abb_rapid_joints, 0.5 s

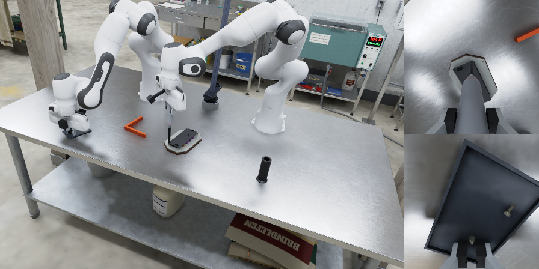R joints 20 41 -30 119 41 30 -42, 610 -487 18, 0 0 -100, -2 100 0, 10. L joints -15 27 61 119 -31 51 29, 488 -31 207, 1 0 -100, -57 -82 0, 32. Camera 1554 472 842, -80 -26 -54, -36 93 8
T_ROB_R: MoveAbsJ [20.0,41.1,-30.1,119.3,41.0,30.4,-41.7], vmax, fine, tool0;
T_ROB_R: g_MoveTo 9.6;
T_ROB_L: MoveAbsJ [-14.9,27.3,60.7,118.5,-31.4,51.1,28.6], vmax, fine, tool0;
T_ROB_L: g_MoveTo 31.9;

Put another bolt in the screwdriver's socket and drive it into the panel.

T_ROB_R: MoveAbsJ [19.9,41.4,-29.8,119.1,41.1,30.2,-41.7], vmax, fine, tool0;
T_ROB_R: g_MoveTo 0.0;
T_ROB_L: MoveAbsJ [-14.7,27.3,60.6,118.5,-31.4,51.4,28.7], vmax, fine, tool0;
T_ROB_L: g_MoveTo 0.0;
